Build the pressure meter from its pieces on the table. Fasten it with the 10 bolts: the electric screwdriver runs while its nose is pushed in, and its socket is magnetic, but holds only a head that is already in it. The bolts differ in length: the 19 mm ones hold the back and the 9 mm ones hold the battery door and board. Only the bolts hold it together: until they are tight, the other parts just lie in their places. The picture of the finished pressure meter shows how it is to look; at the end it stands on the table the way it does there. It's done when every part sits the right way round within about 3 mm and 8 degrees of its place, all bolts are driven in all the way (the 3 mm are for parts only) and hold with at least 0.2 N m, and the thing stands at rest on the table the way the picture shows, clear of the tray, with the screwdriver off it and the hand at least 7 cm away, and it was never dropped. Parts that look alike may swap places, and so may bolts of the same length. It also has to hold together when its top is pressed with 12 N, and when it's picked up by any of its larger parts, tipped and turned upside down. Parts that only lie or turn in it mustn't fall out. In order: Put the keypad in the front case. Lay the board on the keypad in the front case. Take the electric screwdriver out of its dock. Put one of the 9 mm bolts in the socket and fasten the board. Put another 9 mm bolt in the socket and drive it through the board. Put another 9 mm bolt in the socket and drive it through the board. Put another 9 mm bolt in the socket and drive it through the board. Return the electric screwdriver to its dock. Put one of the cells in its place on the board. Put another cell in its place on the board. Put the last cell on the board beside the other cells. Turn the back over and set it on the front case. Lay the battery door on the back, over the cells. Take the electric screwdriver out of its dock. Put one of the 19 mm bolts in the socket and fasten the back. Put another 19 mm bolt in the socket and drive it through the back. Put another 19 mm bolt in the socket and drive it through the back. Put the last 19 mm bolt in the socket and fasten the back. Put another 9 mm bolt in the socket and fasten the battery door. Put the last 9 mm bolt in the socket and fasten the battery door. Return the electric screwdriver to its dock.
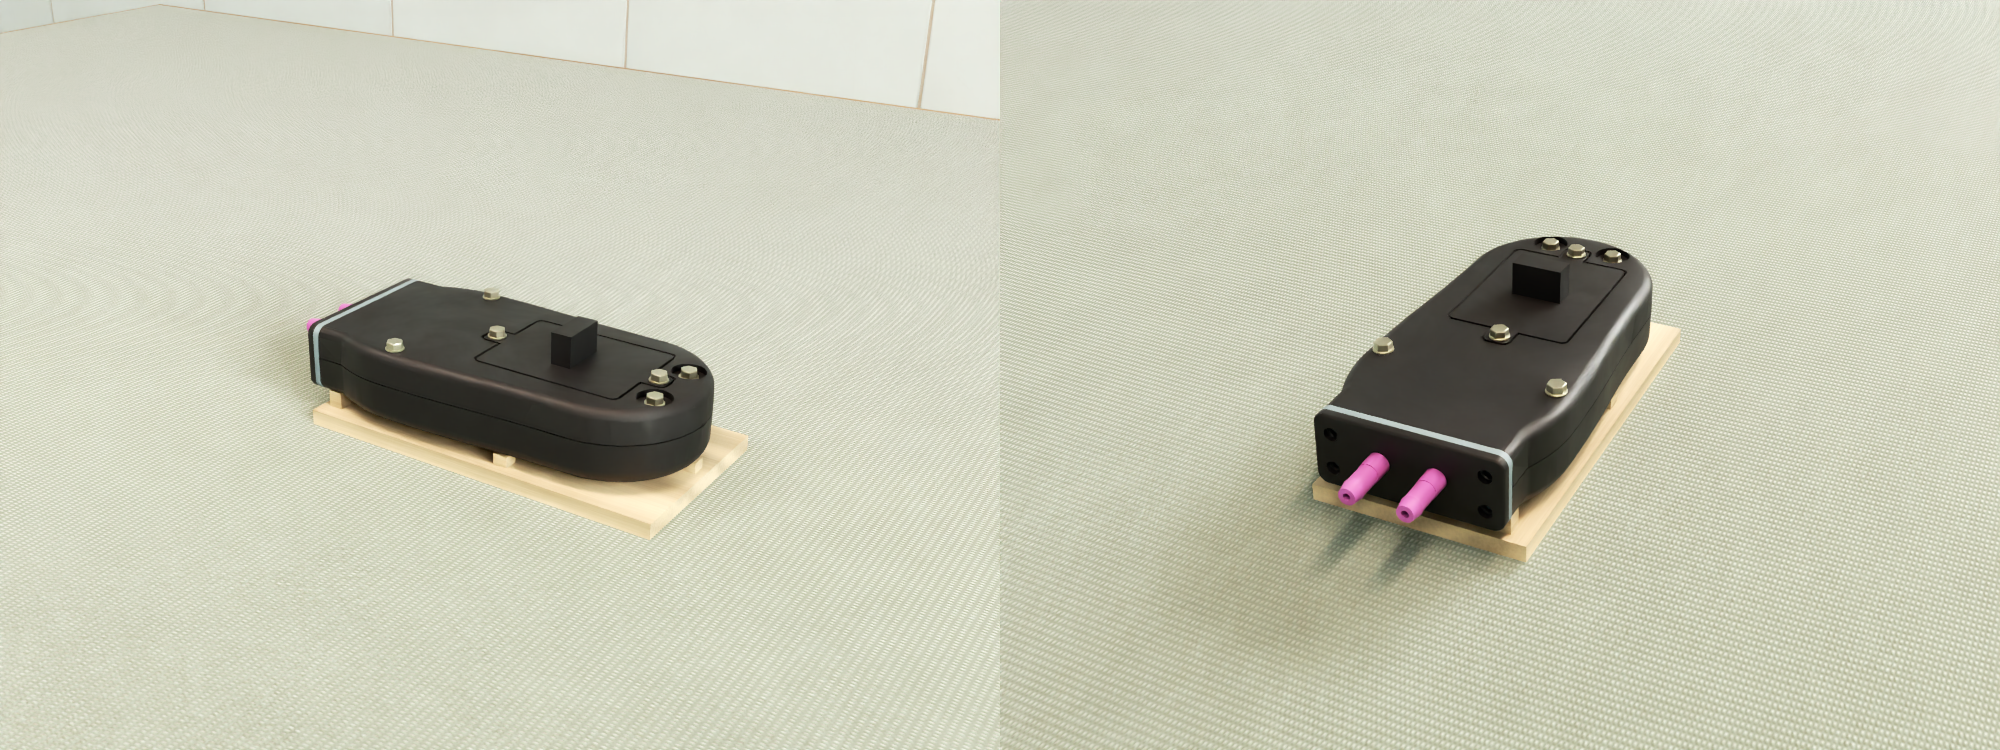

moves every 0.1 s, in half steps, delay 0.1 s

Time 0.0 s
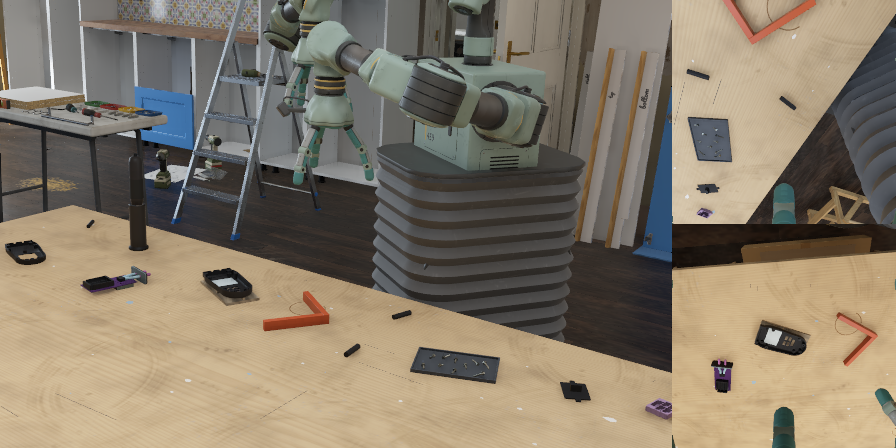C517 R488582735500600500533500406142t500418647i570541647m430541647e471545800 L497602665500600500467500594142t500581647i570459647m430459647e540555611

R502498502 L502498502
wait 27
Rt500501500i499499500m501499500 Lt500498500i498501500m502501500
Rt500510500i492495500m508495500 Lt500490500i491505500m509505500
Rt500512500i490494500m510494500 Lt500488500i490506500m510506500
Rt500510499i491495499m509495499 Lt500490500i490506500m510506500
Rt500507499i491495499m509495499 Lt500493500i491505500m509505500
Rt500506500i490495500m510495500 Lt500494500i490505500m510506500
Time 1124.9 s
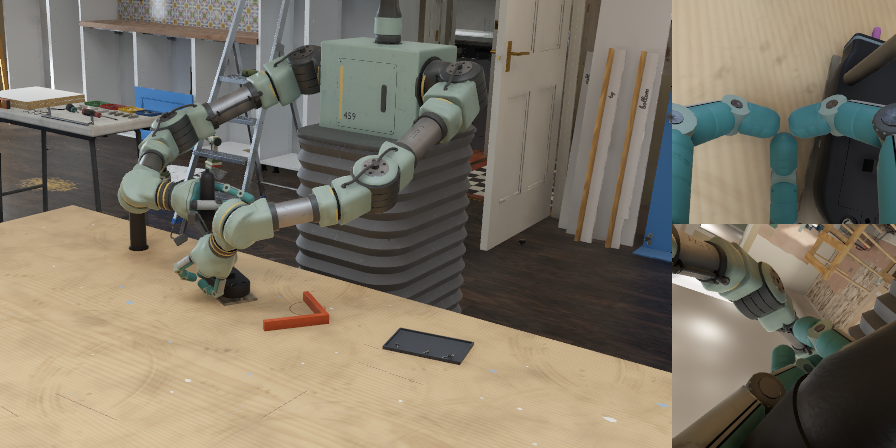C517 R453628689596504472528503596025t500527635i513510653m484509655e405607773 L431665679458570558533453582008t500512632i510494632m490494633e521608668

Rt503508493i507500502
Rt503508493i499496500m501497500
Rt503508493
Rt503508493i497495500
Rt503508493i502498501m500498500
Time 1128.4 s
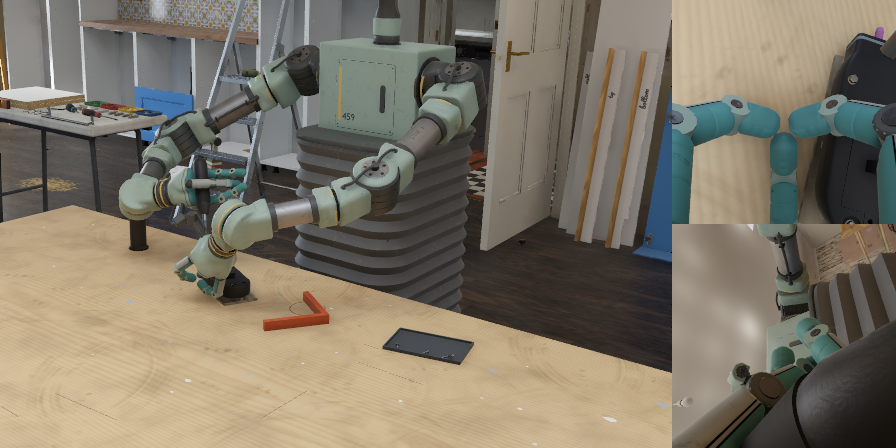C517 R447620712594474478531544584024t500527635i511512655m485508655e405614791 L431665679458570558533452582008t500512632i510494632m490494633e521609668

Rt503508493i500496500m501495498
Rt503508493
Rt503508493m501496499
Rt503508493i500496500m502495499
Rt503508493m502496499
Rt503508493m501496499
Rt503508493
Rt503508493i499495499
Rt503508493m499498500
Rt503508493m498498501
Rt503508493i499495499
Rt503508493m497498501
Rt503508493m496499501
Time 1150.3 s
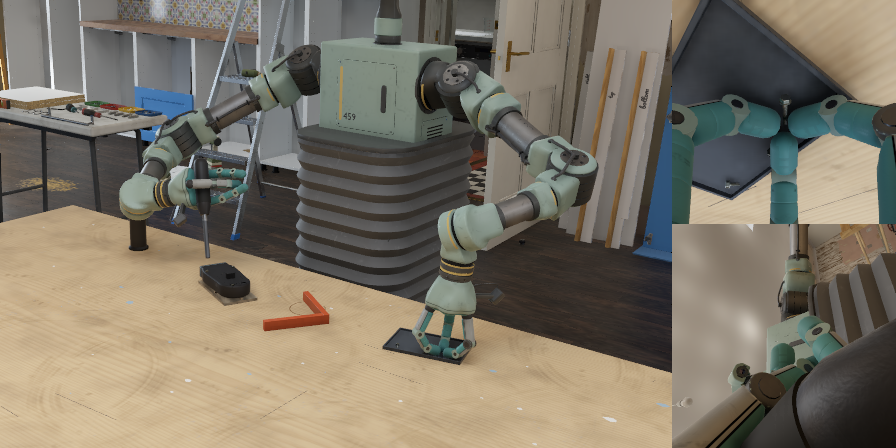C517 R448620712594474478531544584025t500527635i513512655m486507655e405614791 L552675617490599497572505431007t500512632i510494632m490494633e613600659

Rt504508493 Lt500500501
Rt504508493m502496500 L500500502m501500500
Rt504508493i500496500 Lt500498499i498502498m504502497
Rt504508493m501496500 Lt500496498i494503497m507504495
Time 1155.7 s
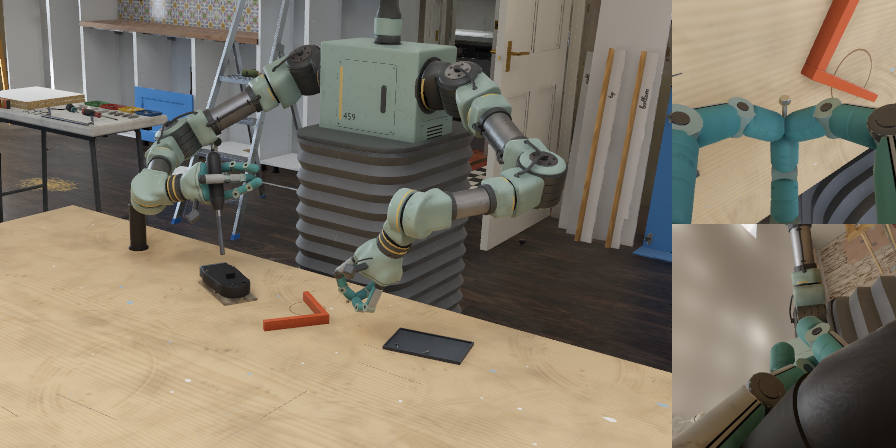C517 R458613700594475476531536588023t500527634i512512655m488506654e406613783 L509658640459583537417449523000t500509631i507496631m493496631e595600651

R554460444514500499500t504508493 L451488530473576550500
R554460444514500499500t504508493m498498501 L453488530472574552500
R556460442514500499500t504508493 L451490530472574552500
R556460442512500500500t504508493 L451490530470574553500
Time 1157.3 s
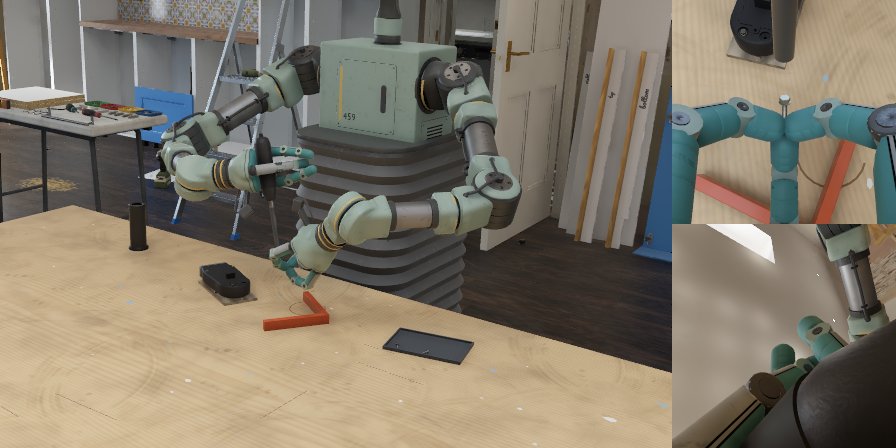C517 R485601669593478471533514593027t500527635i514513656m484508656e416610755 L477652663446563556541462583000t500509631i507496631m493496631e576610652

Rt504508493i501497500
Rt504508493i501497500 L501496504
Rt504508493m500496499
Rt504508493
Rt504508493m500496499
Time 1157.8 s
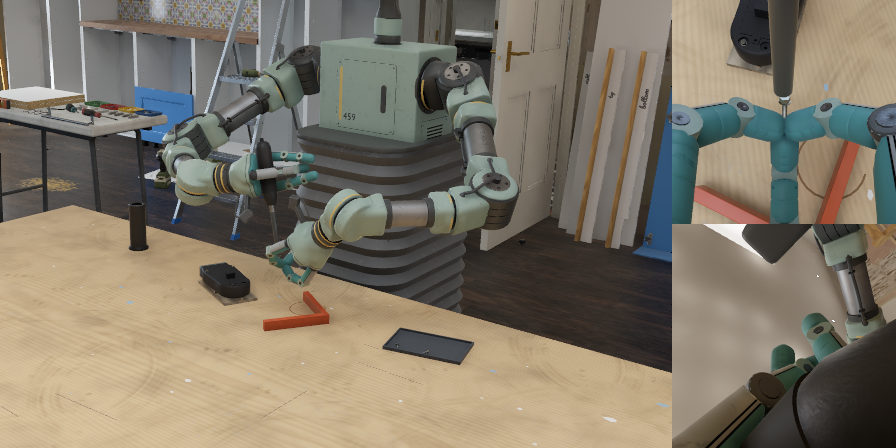C517 R485602669593478471533514594028t500527635i516514656m485508655e416610755 L476651664446563556541462583000t500509631i507496631m493496631e575610652

Rt504508493i499496500
Rt504508493
Rt504508493i498495499m500496499
Rt504508493i496494499
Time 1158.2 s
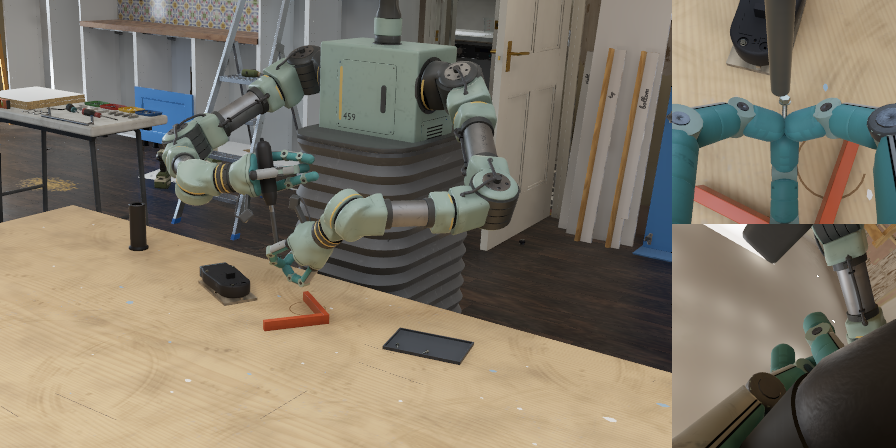C517 R485602669593478471533514594027t500527635i516514656m486507655e416610755 L476651664446563556541461583000t500509631i507496631m493496631e575610652

Rt504508493i496494499m501495499
Rt504508493m501495499 L500498502
Rt504508493
Rt504508493i498495498
Rt504508493m500496500
Rt504508493
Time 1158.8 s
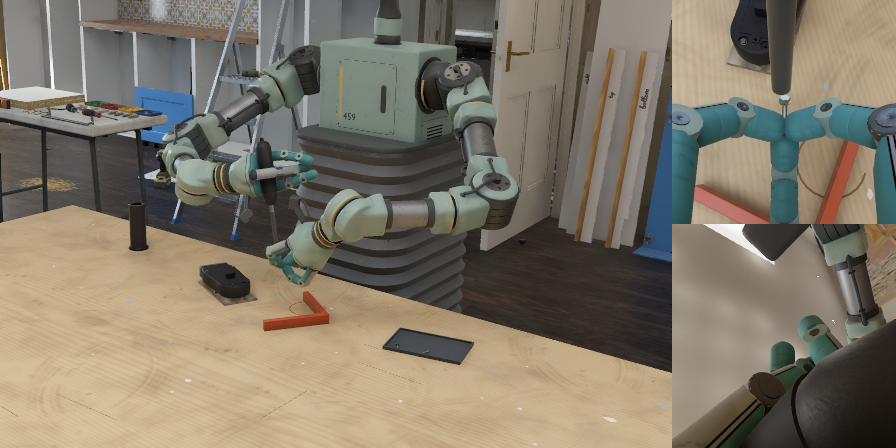C517 R485602669593478471533514594022t500527635i511511654m487506654e416610755 L476651663446563556541461583000t500509631i507496631m493496631e575610652

Rt504508493i500496499m499497500
Rt504508493i498495498m497498501
Rt504508493m496498501
Rt504508493m497498501
Rt504508493i501497500m498498500
Rt504508493i502498501m500496499
Rt504508493
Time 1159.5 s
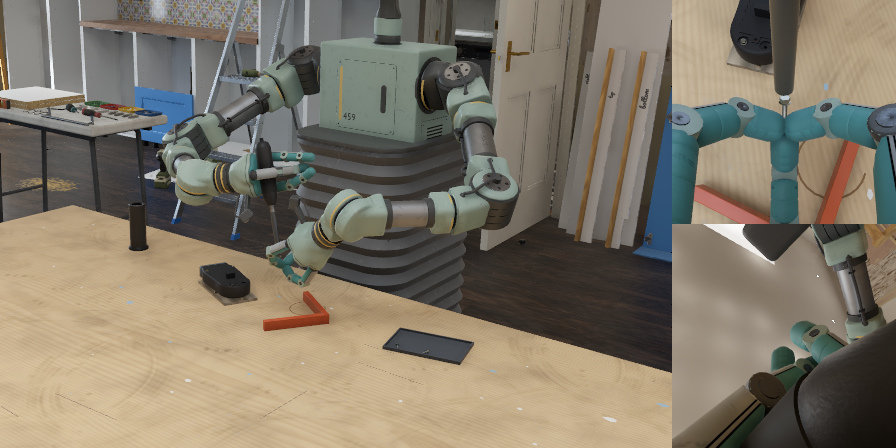C517 R485602669593478471533514594024t500527635i509510653m483509656e416610755 L476651663446563556541461583000t500509631i507496631m493496631e575610652

Rt504508493
Rt504508493m500496500
Rt504508493i501497501
Rt504508493i501498501m501496500
Rt504508493i502498501m499497500
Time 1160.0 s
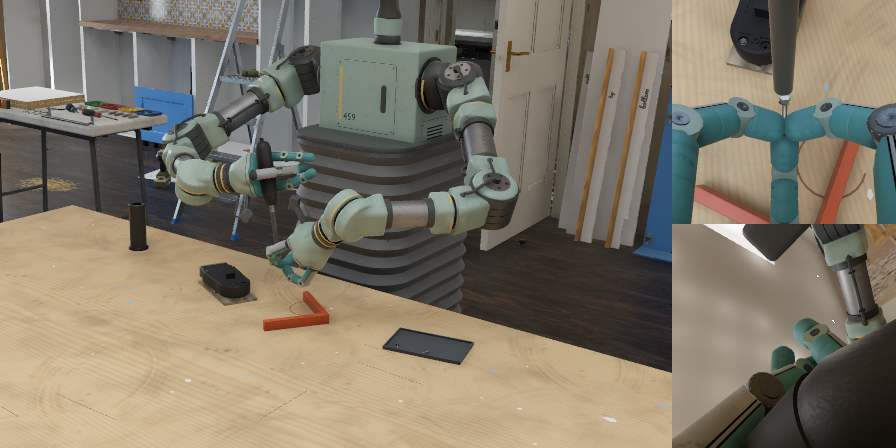C517 R485602669593478471533514594027t500527635i511512655m482510657e416610755 L476651663446563556541461583000t500509631i507496631m493496631e575610652

Rt504508493i503499501
Rt504508493m502495499
Rt504508493i501497500
Rt504508493
Rt504508493m500496499
Rt504508493m501496499
Rt504508493m502495498
Rt504508493i499496499m503494498
Rt504508493
Rt504508493i500496499
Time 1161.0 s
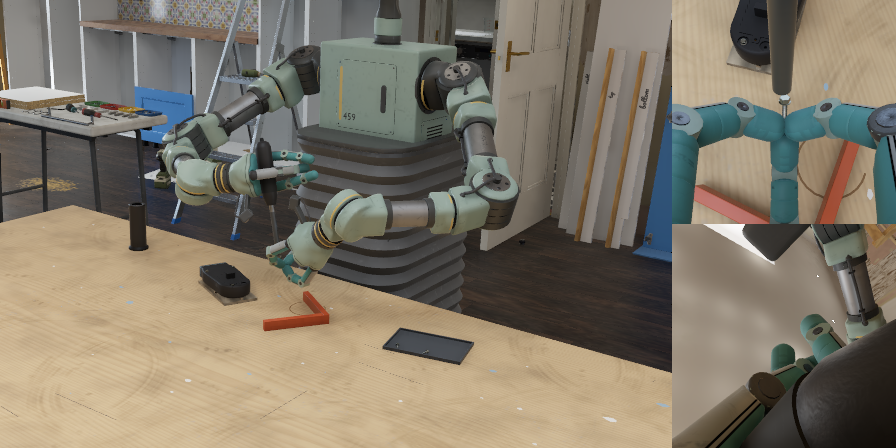C517 R485602669593478471533514594024t500527635i513513655m487507654e416610755 L476651663446563556541461583000t500509631i507496631m493496631e575610652

Rt504508493i500496499
Rt504508493m499497500
Rt504508493i499495499
Rt504508493
Rt504508493i499496499m499497500
Rt504508493
Rt504508493i499496500m499497500
Rt504508493m500496500
Rt504508493i500497500
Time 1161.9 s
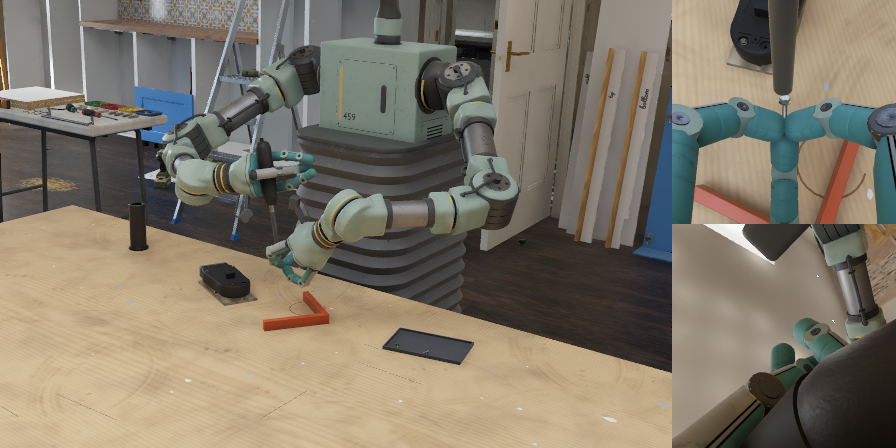C517 R485602669593478471533514594023t500527635i510511654m485508655e416610755 L476651663446563556541461583000t500509631i507496631m493496631e575610652

Rt504508493i502498501m499496500
Rt504508493
Rt504508493i503499501
Rt504508493i502498500m500496500
Rt504508493i500497500
Rt504508493
Rt504508493i500497500m503494498
Rt504509493i500497500
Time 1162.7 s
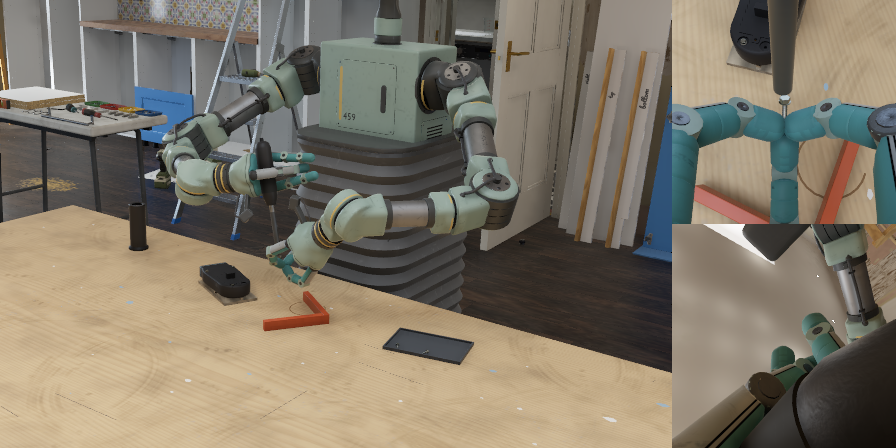C517 R485602669593478471533514594029t500527635i516515657m484509656e416610755 L476651663446563556541461583000t500509631i507496631m493496631e575610652

Rt504509493i499496499
Rt504510491m499496499
Rt504510491m498497500
Rt504510491i498495499m499497500
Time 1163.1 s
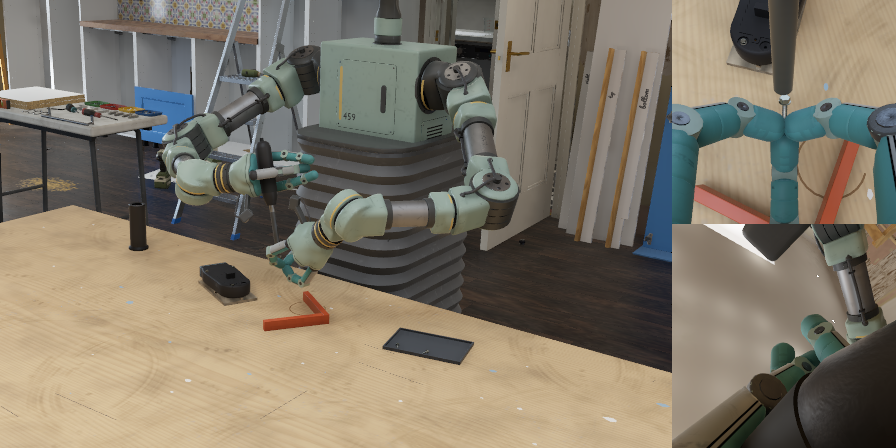C517 R485602669593478471533514594025t500527635i513513655m485508655e416610755 L476651663446563556541461583000t500509631i507496631m493496631e575610652

Rt504509492i498495499
Rt504509492i498495499m499496500
Rt504509492m499497500
Rt504508493
Rt504508493i500496499
Rt504508493
Rt504508493i499495499
Rt504508493i499495499
Rt504508493
Rt504508493i499496500
Rt504508493i500497500
Rt504508493
Rt504508493i502498501
Rt504508493
Rt504508493i503499501
Rt504508493i502498501
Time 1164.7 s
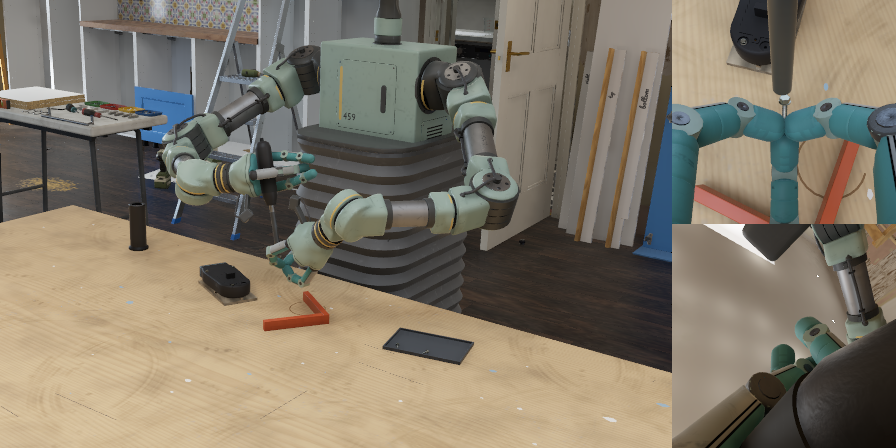C517 R485602669593478471533514594026t500527634i513513656m485508656e416610755 L476651663446563556541461583000t500509631i507496631m493496631e575610652

R500496502500502502500t504508493i502498500
R502498500502504502500t504508493i502498500m500496499
R504498497502506502500t504508493
R503498495502508500500t504508493i500496500
R503498495502510500500t504508493i499496500m500496500
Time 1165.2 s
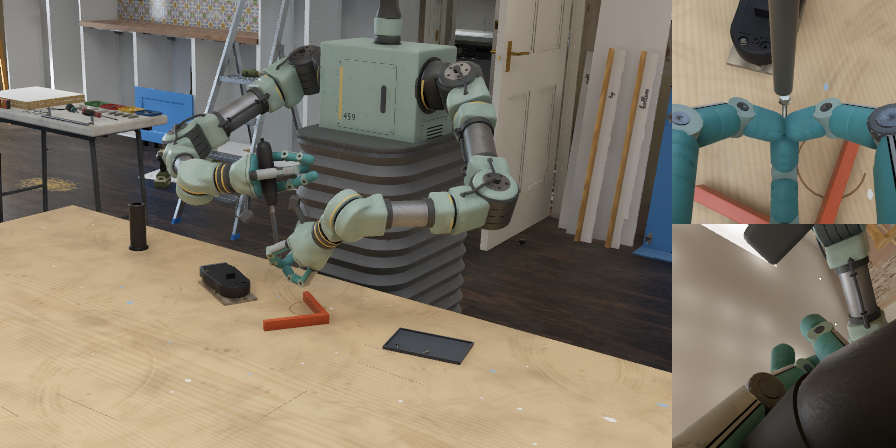C517 R486602668592479468535513593026t500527634i515514656m486507655e416610755 L476651663446563556541461583000t500509631i507496631m493496631e575610652

R503498495502510500500t504508493m499496500
R505500495502510502500t504508493i501497500
R505498495502508502500t504508493i499496499m499496500
R504500497502506502500t504508493i497495499
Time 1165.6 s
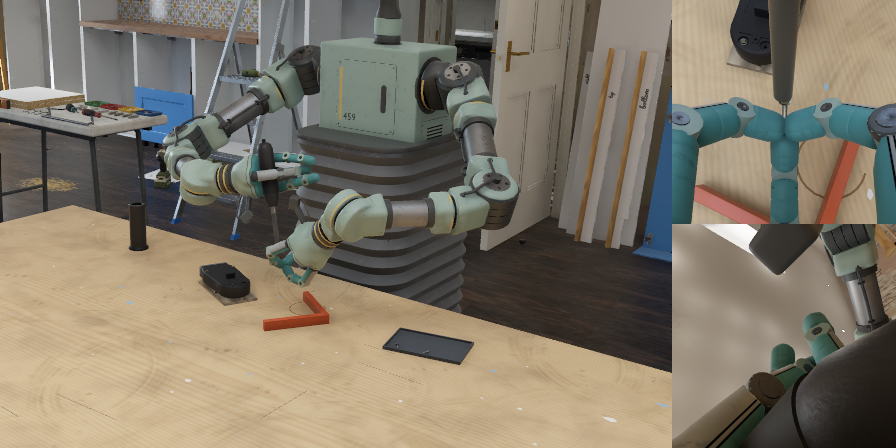C517 R486603666590478463540512591028t500527635i515514656m484508656e416611757 L476651663446563556541461583000t500509631i507496631m493496631e575610652

R502500500t504508493
Rt504508493i497495499m500496499
R501500504t504508493i499495499m501495499
R501500504t504509493i498495498m500496499
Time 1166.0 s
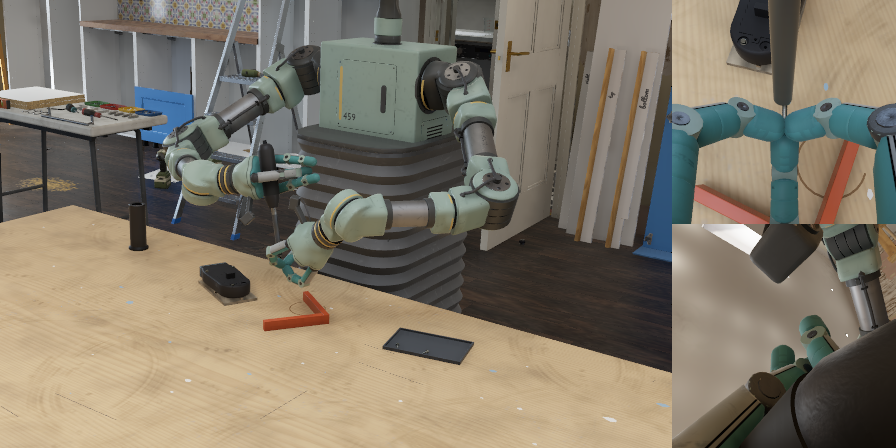C517 R486603666590479462541511591026t500527635i513513656m484508656e416612757 L476651663446563556541461583000t500509631i507496631m493496631e575610652

R501500504t504509493i500496499m500496499
R501500504t504510491i501496499
R499500504t504510491i501496499m500496500
Rt504510491i501496499m501495499
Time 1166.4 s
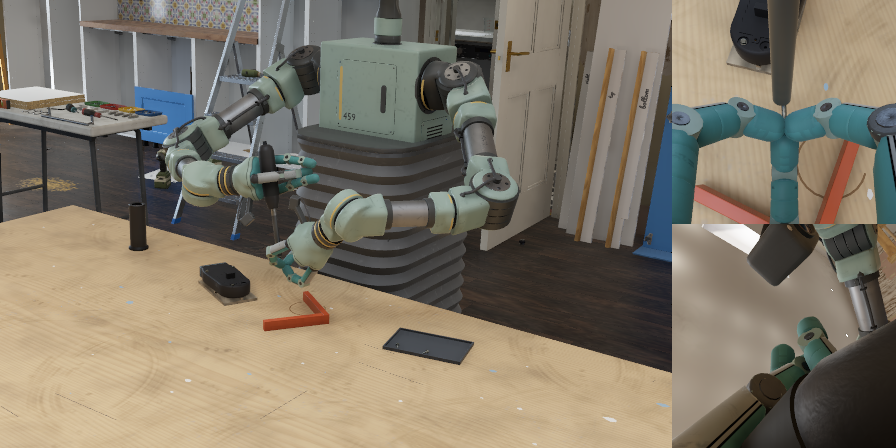C517 R486604666590479462541511591024t500526636i512513656m485508655e416612757 L476651663446563556541461583000t500509631i507496631m493496631e575610652

R499500504t504510491i502496498m500496500
Rt504509492
R499500506500500500500t504510492i503497498
R491498516493500495500t504508493i504498499
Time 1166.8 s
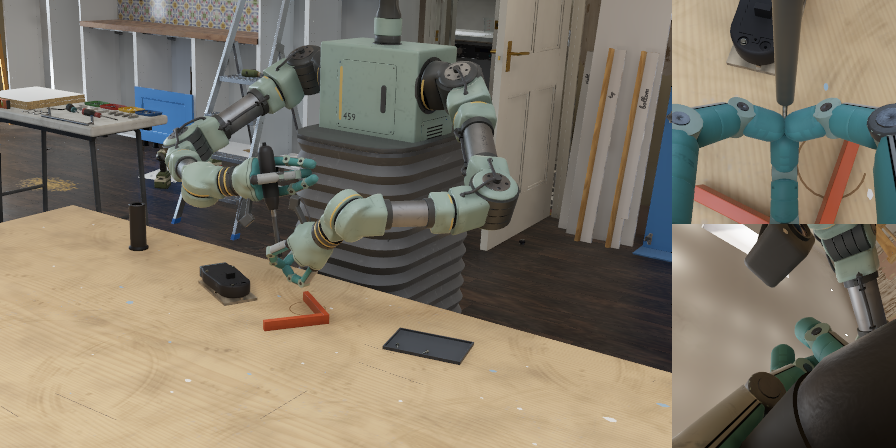C517 R486604666590479462541511591024t500527635i512511654m484508656e416612757 L476651663446563556541461583000t500509631i507496631m493496631e575610652

R481496526485500487500t504509492i507500500
R470496536478500480500t504509492i502498500m500496499
R465498539475500474500t504509492
R465500539473500475500t504508493m500496499
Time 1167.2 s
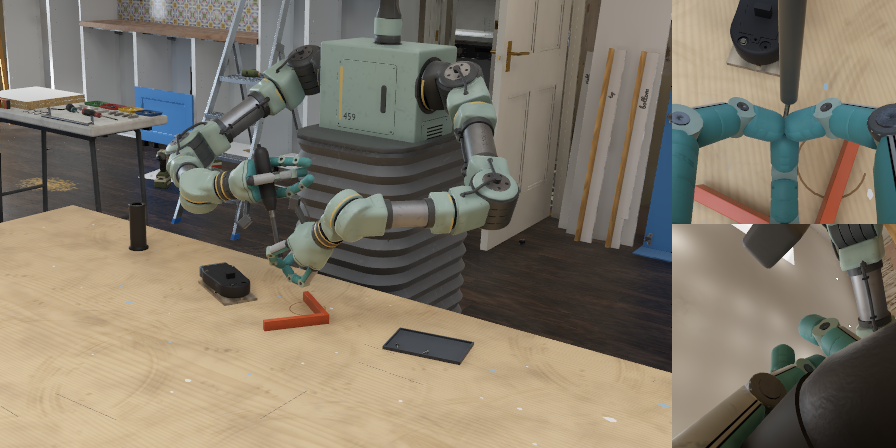C517 R482604670588468464542516589026t500527635i514512653m485508655e418618761 L476651663446563556541461583000t500509631i507496631m493497631e575610652

R467502537475500474500t504508493i499498501
R470502534475500478500t504508493m500496500
R474502532480498480500t504508493
R482498522t504508493i499497500
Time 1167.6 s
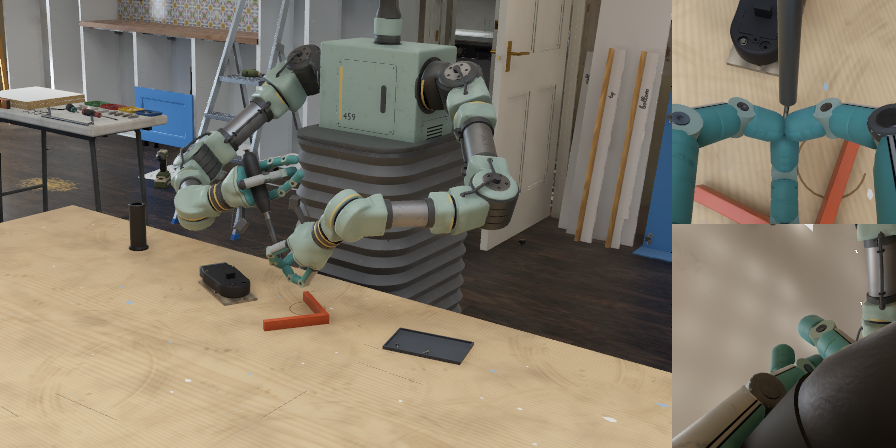C517 R477604676583453470545522587026t500527635i514512655m484508656e421625764 L476651664446563556541461583000t500509631i507496631m493497631e575610652

R492492512495500497500t504508493i501499501e500500498
R500486502503500504500t504508493m500496499
R506480499508500509500t504508493i500498500 L500496502
R506474499510500508500t504508493i497496499m501496499
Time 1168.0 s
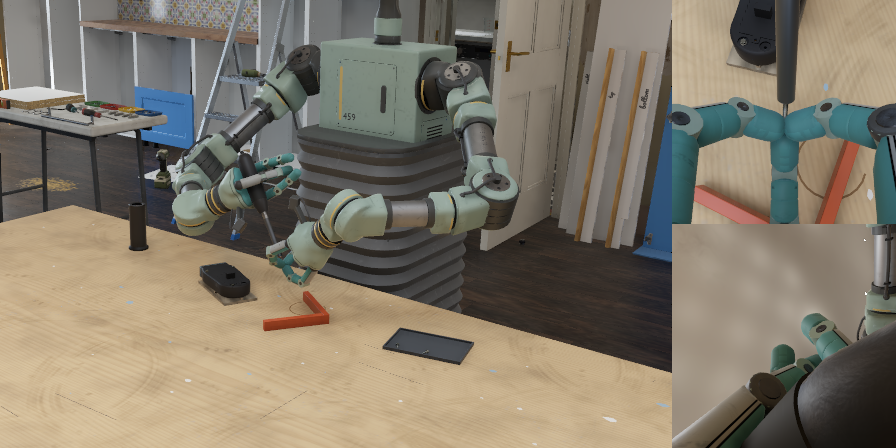C517 R476603677582451471544522587028t500527635i516514656m485508655e421625764 L476651664446563556541461583000t500509631i507496631m493497631e575610652

R502468502510500510500t504508493
R500472502t504508493i497496499 Li496502498m504502498
R500480502505500505500t504508493i497495499 L501498504t500497498i496502497m505502497
R501500504500500500500t504508493i496495499 Li495503497m505503497
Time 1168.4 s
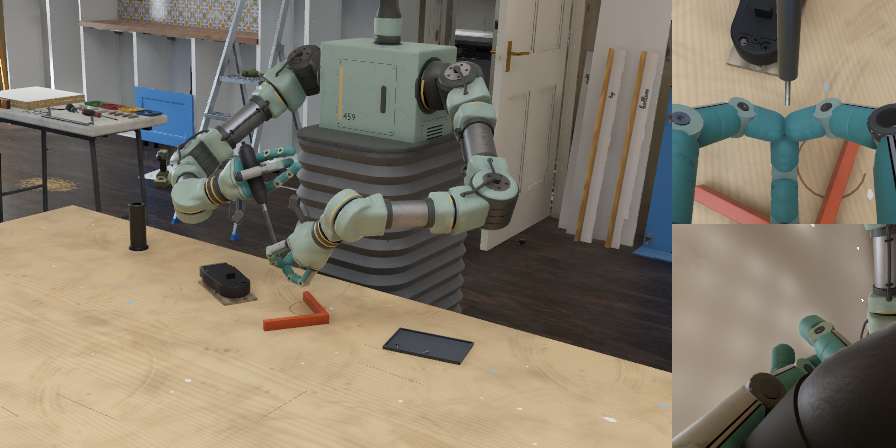C517 R476600676584455468544520588025t500527635i513512655m485508655e418622765 L476651663446563556541461583000t500509631i507496631m493497631e575610652

Rt504508493 L500498502t500496498i494503496m506503496
R503504504t504508493 L500496502t500495497i493503495m507503495
Rt504508493 L500496502i493504495m507504495
Rt504508493i499496500
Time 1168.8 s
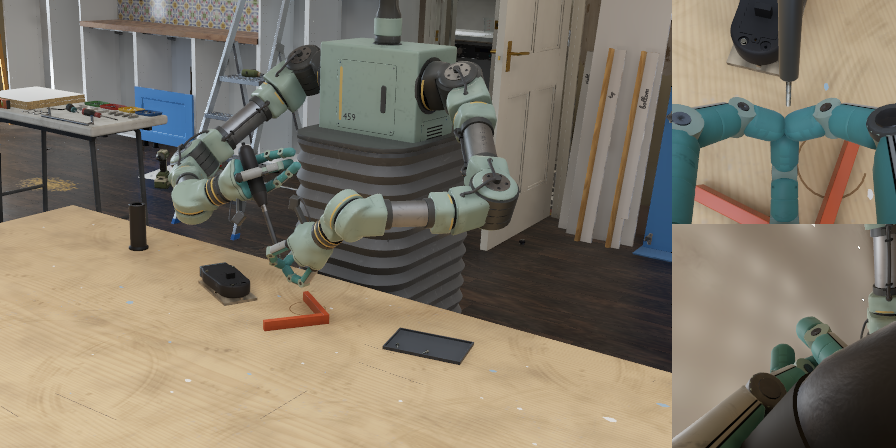C517 R477601676583454469544520588026t500527635i513513656m485508655e419623765 L476651663446563556541461583000t500509632i507496632m493497632e575610652

Rt504508493m499497500 Li493504495
Rt504508493i498496499 Lt500495497
Rt504508493i499497500 Lm508504495
Rt504508493
Rt504508493i499496499
Rt504508493i496494498m501496500 Lt500495497
Rt504508493
Rt504508493
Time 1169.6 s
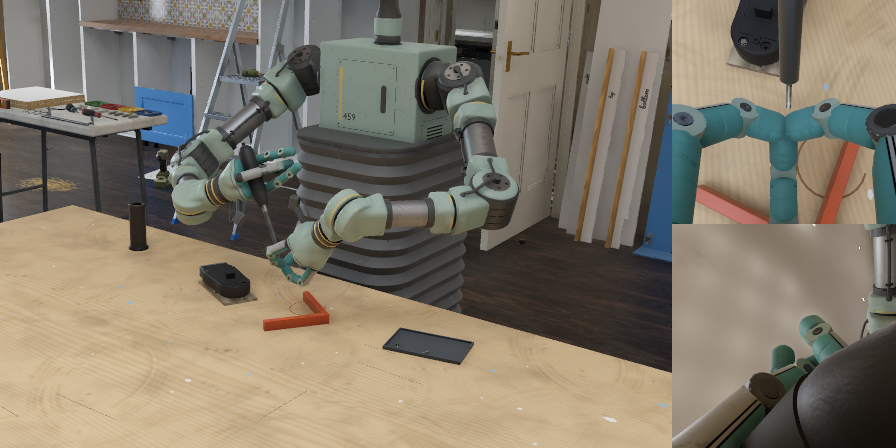C517 R477601676583454469544520588026t500527635i512512655m483509656e419623765 L476651663446563556541461583000t500508632i506497631m494496632e575610652

Rt504508493m501496499
Rt504508493i499496499m502495499 Lt500495497i493503496
Rt504508493
Rt504508493i500497500 Li493503495
Rt504508493 Lt500494497
Rt504508493m500496499
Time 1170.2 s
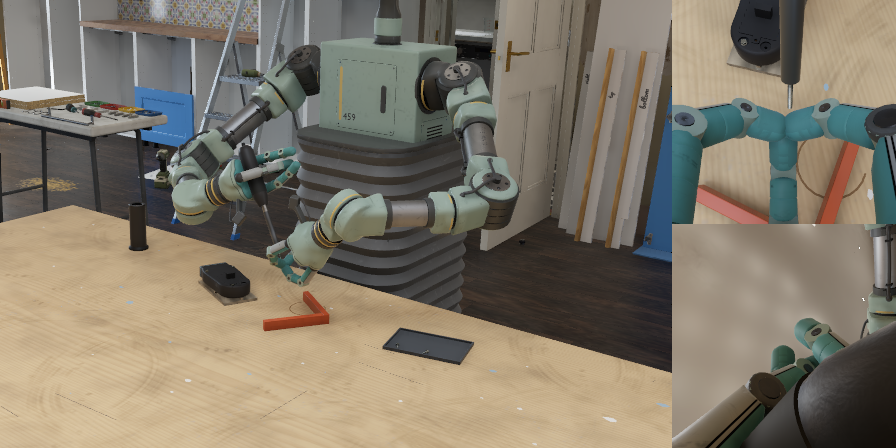C517 R477601676583454469544520588026t500527635i512512655m484509656e419623765 L476651663446563556541461583000t500507632i506497632m494496632e575610652

Rt504508493i499496500 Lm508505494
Rt504508493i499496500m501496499 Li493504495
Rt504508493i499496500m502495498
Rt504508493
Rt504508493m502495499
Rt504508493i497494499m500496500
Rt504508493i496494498
Rt504508493i495493498m501496499
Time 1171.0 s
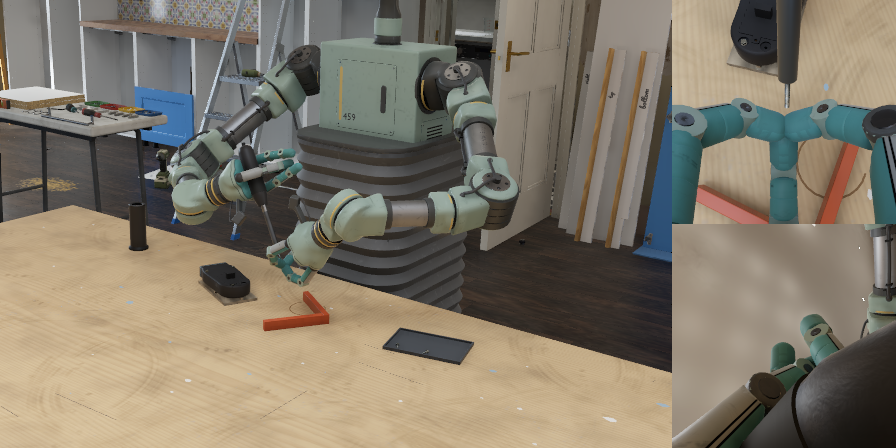C517 R477601676583454469544520588024t500527635i512512656m487507655e419623765 L476651663446563556541461583000t500507632i506497632m494496632e575610652

Rt504508493m500496500
Rt504508493i500496499
Rt504508493m499497500
Rt504508493m499497499
Rt504508493
Rt504508493i499496499
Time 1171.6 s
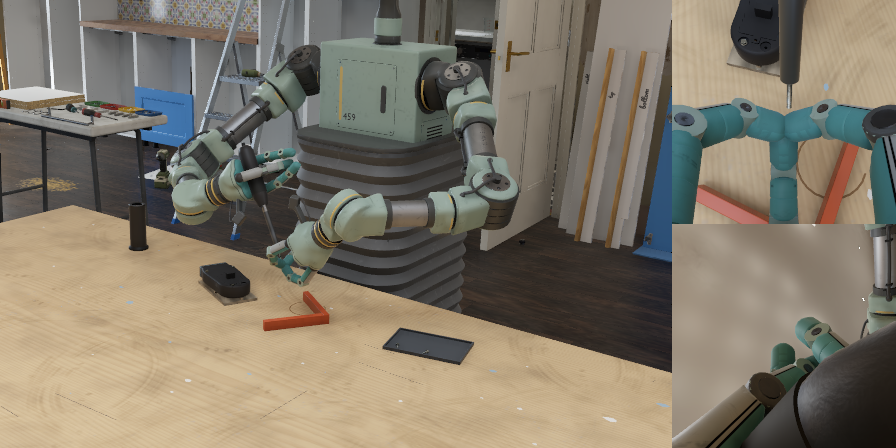C517 R477601676583454469544520588023t500527635i511511655m486507655e419623765 L476651663446563556541461583000t500507632i506497632m494496632e575610652

Rt504508493m499497500
Rt504508493
Rt504508493
Rt504508493m500496500
Rt504508493
Rt504508493i500497500m500496500
Rt504508493i500497501
R497488507t504508493
R492476512t504508493i502498501m499497500
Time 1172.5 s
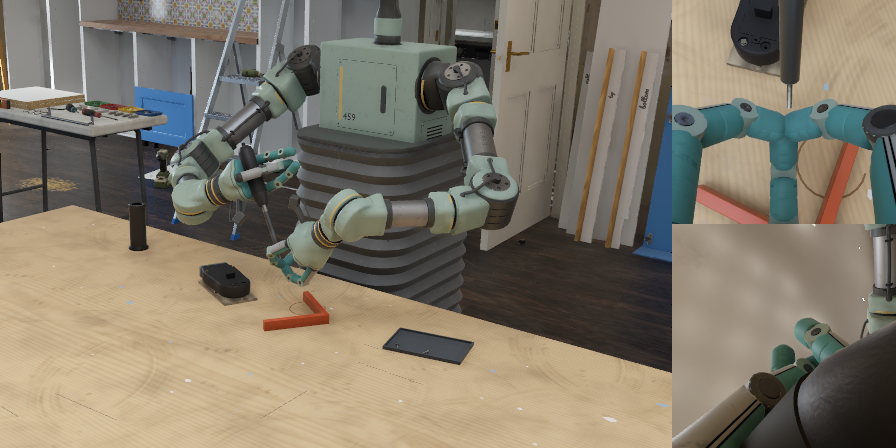C517 R477601676583454469544520588026t500527635i512512655m484509656e419623765 L476651663446563556541461583000t500507632i506497632m494496632e575610652

R480474512504500501500t504508493i503498500 L507498496t500496497i494503496m506504495
R467478509510500500500t504508493m499497500 L516498487502498498500t500500499i499500499m501501498
R449496498522498498500t504509493i498495499m501495499 L514502487507494495500t500504500i503498500m497498500
R432514485532498496500t504509492i498495499m502495499 L503506495514488487500t500504501i504497501m496498501
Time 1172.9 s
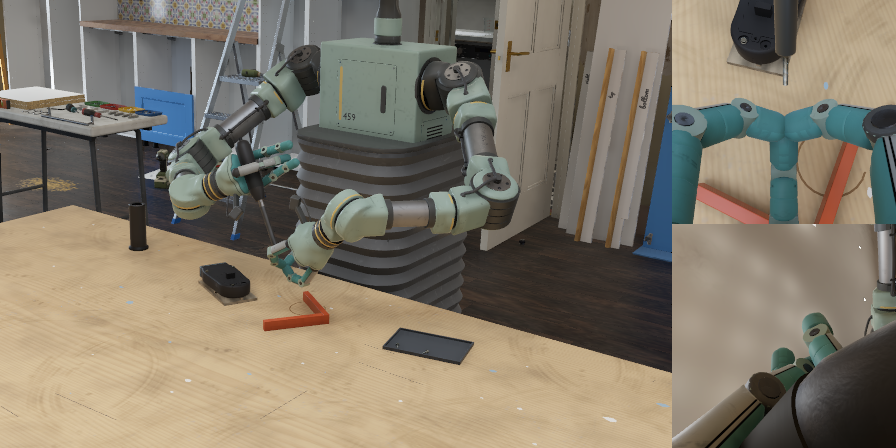C517 R472598677583455467544516588029t500526636i515514656m481510657e416620767 L478651662446563556540460583000t500509632i507496632m493496632e576609652

R420530475540496494500t504510491i500496500 L491510506521482482500
R415540472544496493500t504510491i498495499m502495499 L481514516526478477500
R419550473542498494500t504509492i500496499m502495498 L478514521530476474500t500501500m499499500
R433558481538498495500t504509492m502495498 L476516523530474474500
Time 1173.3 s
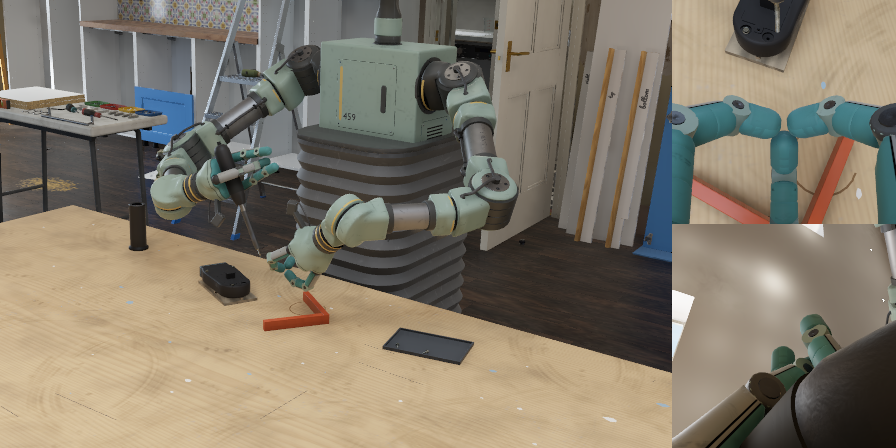C517 R462603673582459461542498591028t500527635i514513656m483509656e413617767 L476653663447562558529449581006t500511633i510494632m490495633e573611652

R453562487526498497500t504509493i499495499m503494498 L478514523530474474500
R475558495516498499500t504509493i501497499 L476516525530474474500
R489548498t504510491i499496499 L476516523530474474500
R498540500t504510491i501497499 L476516523530474474500
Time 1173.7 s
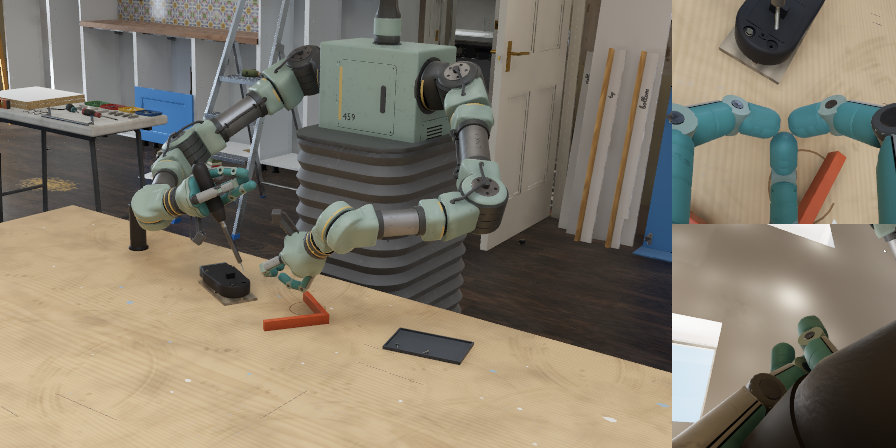C517 R454613671582463456541485590021t500524638i513513656m487507654e415617765 L472656666448560560510434574007t500512633i510494632m490494633e569613654

R502526502t504510491i502497499m499496500 L476516523530476476500
Rt504509492i502497499 L476518523526476477500
Rt504509492i502497498m499497500 L475520527521482482500
Rt504509492i503497498m500496499 L473522530514486487500
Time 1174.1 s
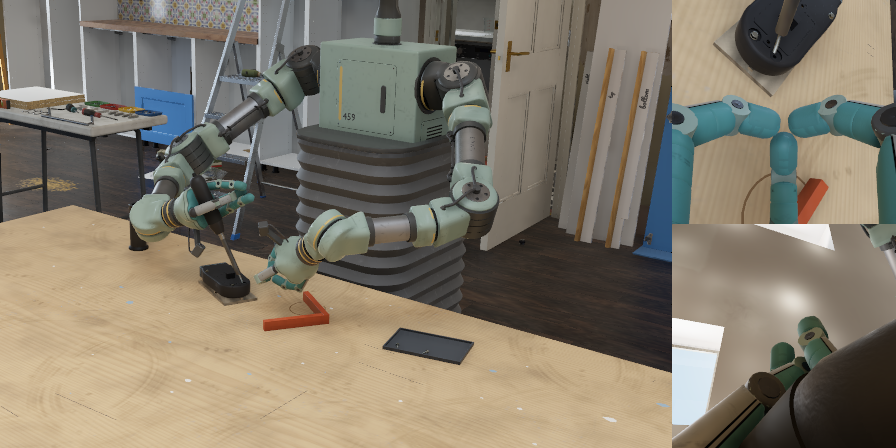C517 R454617671582464456541484590024t500527635i513513656m486507655e416618764 L468659669447557563491423563007t500512633i510494632m490494633e566616655

Rt504509492i505498499 L474522534
Rt504508493i505499499 L476522533504496497500
Rt504508493i508501501m501496499 L483516526
Rt504508493i501498500m501496500
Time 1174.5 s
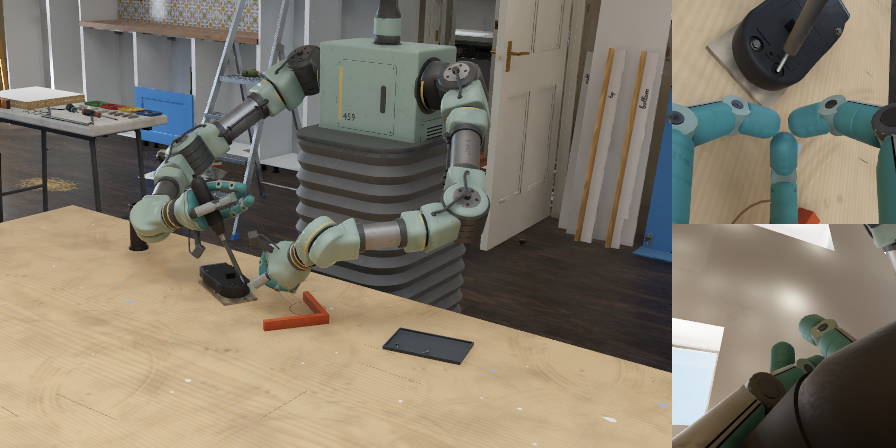C517 R454618671582464456541484590025t500528634i515513654m487506654e416618764 L464663674447557563485420559007t500512633i510494632m490494633e562619657

Rt504508493m500497500
Rt504508493i498497500m499497500
Rt504508493i498497500m497498501
Rt504508493
Rt504508493i498498500m498498500
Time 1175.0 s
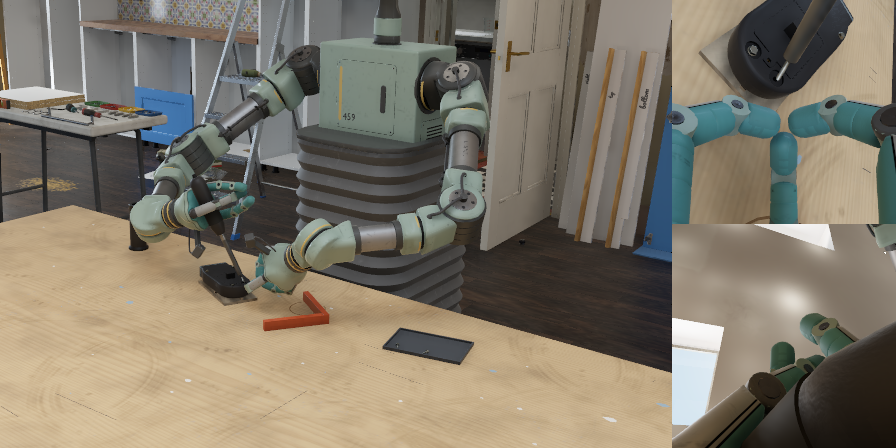C517 R454618671582464456541484590027t500527634i515512655m483508656e416618764 L463664675447556563485420559007t500512633i510494632m490494633e562619658

Rt504508493m497499500
Rt504508493i498498500
Rt504508493i502500501m500497500
Rt504508493i501499501m502496499
Rt504508493i500498500
